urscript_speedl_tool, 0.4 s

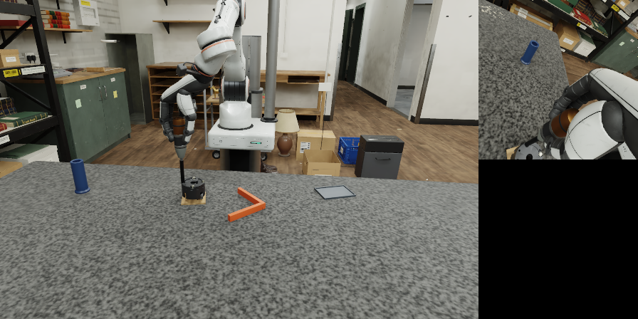R -175 272 882, 1 100 -1, -81 1 59, 28, tips 22 44 175, 33 93 178, 9 94 177, -14 61 79, -31 59 72. Base. Camera 487, 0 36 93, 100 -1 0

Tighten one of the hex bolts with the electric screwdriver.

speedl(in_tool([0.000, 0.001, 0.004, 0.00, 0.00, 0.00]), a=5)
rq_move(232)
set_thumb([0.000, 0.000, 0.000])
set_index([0.000, 0.000, 0.000])
set_middle([0.000, 0.000, 0.000])
set_ring([0.000, 0.000, 0.000])
set_little([0.000, 0.000, 0.000])
set_base([0.000, 0.000, 0.000])
